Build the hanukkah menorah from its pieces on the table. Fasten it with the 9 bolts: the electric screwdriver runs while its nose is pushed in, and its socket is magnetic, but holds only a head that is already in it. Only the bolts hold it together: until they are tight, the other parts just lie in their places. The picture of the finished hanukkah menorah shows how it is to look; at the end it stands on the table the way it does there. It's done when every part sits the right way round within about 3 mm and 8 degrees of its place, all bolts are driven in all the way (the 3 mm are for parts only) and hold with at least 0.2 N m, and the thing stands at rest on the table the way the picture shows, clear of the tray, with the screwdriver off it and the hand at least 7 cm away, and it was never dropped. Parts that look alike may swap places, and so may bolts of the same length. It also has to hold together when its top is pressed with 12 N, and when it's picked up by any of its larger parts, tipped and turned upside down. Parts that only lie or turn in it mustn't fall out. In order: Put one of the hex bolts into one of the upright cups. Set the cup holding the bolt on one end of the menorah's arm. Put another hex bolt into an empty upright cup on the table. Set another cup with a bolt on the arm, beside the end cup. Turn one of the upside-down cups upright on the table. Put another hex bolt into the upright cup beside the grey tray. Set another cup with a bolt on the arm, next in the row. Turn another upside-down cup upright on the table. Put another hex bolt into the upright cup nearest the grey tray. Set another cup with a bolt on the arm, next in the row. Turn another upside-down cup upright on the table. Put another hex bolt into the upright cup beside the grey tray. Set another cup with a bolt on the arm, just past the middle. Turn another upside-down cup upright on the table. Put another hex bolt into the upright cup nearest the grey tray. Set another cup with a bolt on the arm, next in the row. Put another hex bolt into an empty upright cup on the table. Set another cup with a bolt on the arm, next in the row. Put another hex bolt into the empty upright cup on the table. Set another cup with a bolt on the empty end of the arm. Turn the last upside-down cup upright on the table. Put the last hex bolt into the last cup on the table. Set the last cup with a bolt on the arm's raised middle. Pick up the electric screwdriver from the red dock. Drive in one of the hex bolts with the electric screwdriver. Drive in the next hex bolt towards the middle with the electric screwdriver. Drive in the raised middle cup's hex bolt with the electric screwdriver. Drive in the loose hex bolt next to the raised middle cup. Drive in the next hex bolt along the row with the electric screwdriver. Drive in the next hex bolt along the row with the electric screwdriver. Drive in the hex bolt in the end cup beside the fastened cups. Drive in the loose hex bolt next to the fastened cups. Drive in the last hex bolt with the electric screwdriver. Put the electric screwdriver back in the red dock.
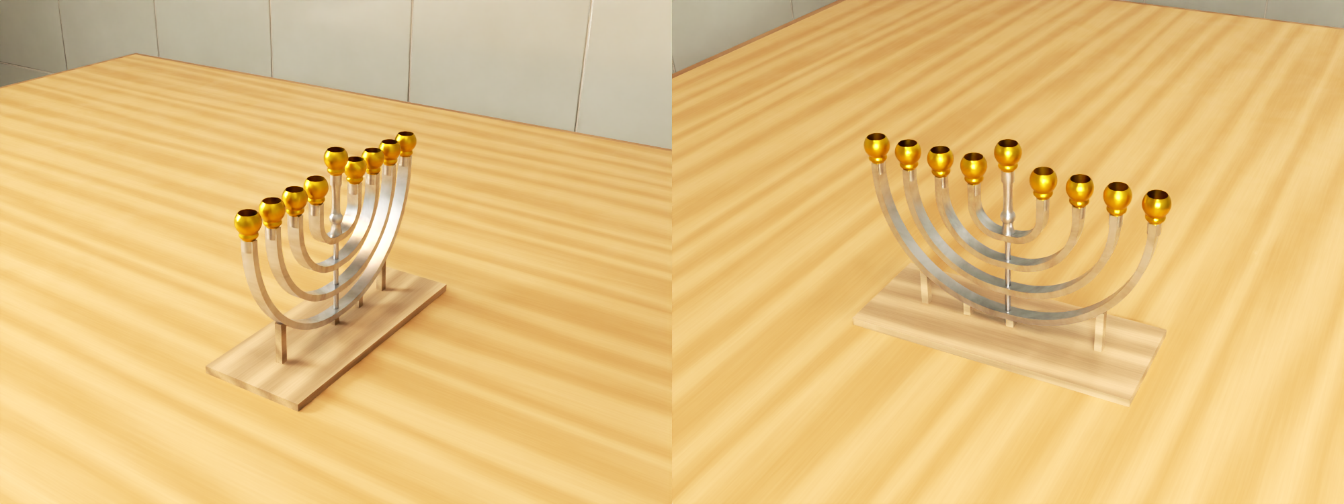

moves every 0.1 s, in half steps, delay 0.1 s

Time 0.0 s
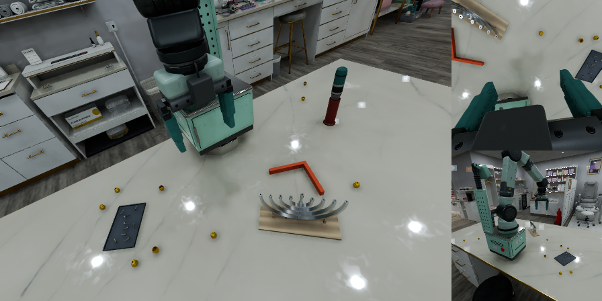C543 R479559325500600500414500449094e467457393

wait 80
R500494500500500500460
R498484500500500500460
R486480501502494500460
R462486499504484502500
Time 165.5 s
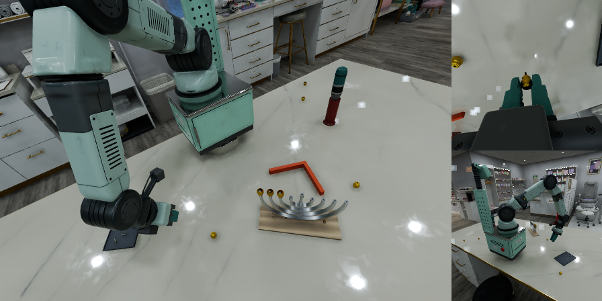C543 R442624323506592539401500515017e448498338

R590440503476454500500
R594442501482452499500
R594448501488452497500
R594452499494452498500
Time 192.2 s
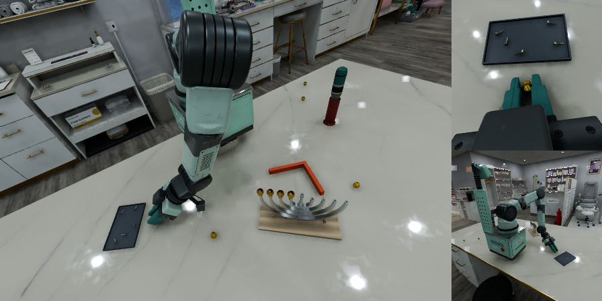C543 R417639329425565486482500598017e491525330

R500496500506500470500
R500496498510500453500
R500496500510500441500
R500494500511500439500
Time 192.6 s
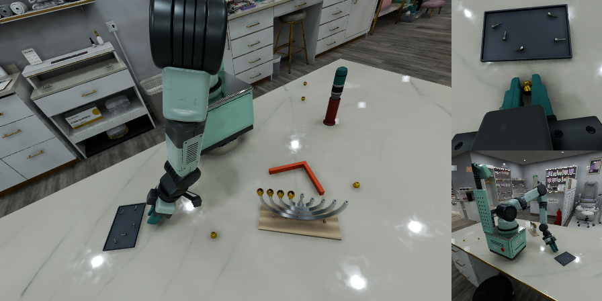C543 R418638329445583490482499598017e468509331

R500496500511500439500
R498500498511500437500
R498502500513500437500
R500504500513500435500
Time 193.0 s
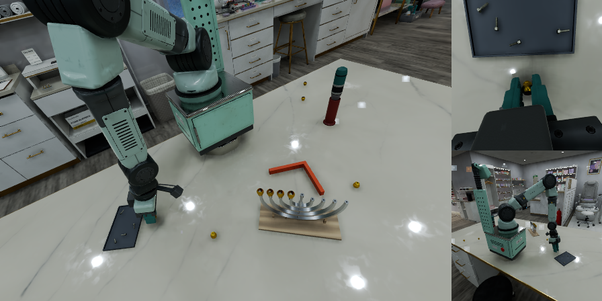C543 R418638329481598497482500598017e443500338

R502504500511500437500
R504504500508500440500
R502506500508500450500
R500508500505500466500
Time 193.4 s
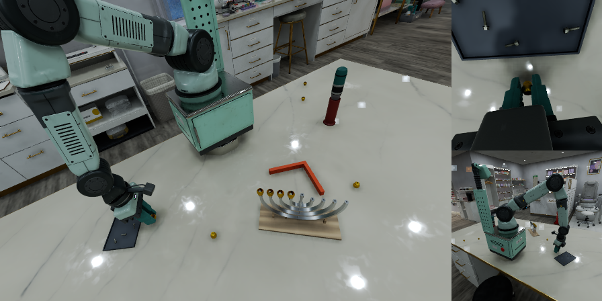C543 R418639329524597505481499598017e418504347

R502508500503500482500
hold
R500502500500500498510
hold
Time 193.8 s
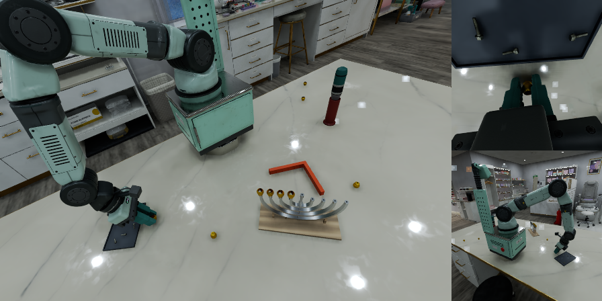C543 R418640330540591508481500598017e411509349

hold
hold
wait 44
R500498500
R498490500
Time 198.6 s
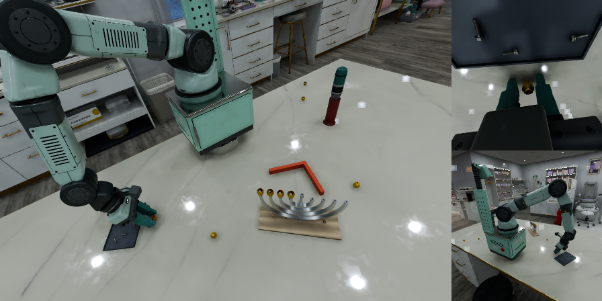C543 R418640329540591508481500598027e410510349

R492476497
R481460493500504502500
R467452484500510504500
R446464472499518518500
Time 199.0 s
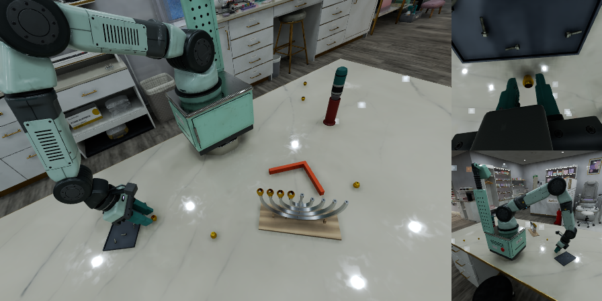C543 R416635329539592507482500598027e411506351

R428482465498522532484
R434494467497520542500
R446496472499518546500
R458498477499514546500
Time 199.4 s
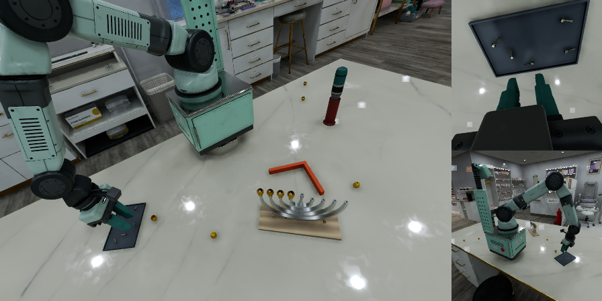C543 R404630322521598501496499600019e418500349

R469504484499510540500
R483512491500506526500
R494516498501502512500
R498512500
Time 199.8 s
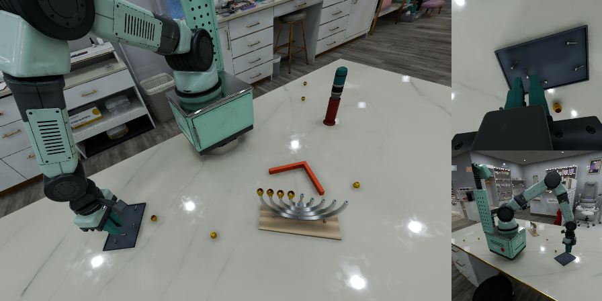C543 R397631319494600500504500600011e431500342

R500506500500500502500
hold
hold
hold
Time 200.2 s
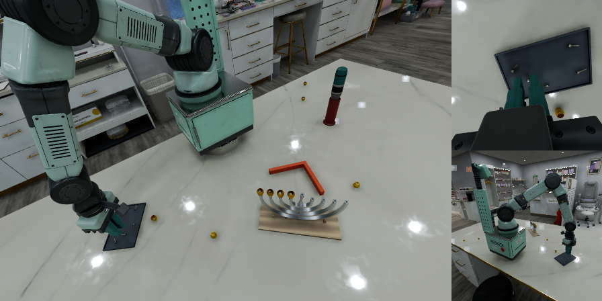C543 R397632319492600500504500600011e431501341

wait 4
R500500500500500502500
R500502500501500510500
R500502500501500518500
R500504500502498528500
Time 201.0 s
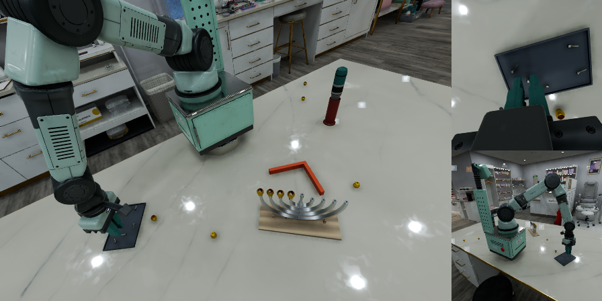C543 R397633319487599501504500600011e434502340

R498506502501498536500
R500508500501498540500
R500506500501500540500
R502506498501498540500
